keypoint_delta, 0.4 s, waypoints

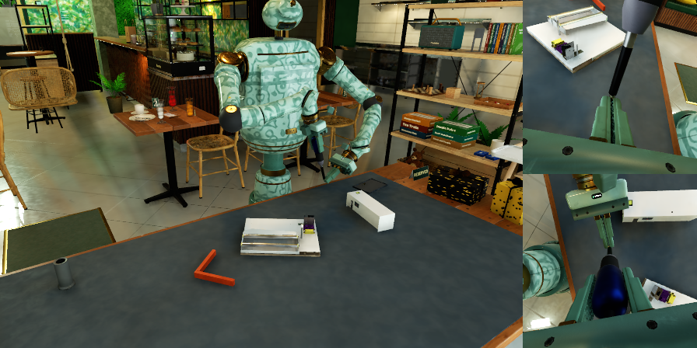R 219 472 1383, 26 95 15, 54 -1 -84, 35. L 274 624 1416, -71 55 -44, -52 0 85, 2. Base. Camera 1505, 0 39 92, 100 0 0

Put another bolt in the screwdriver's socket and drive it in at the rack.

R502500502519496495478506501 L500500497502499496497499503 B500500500
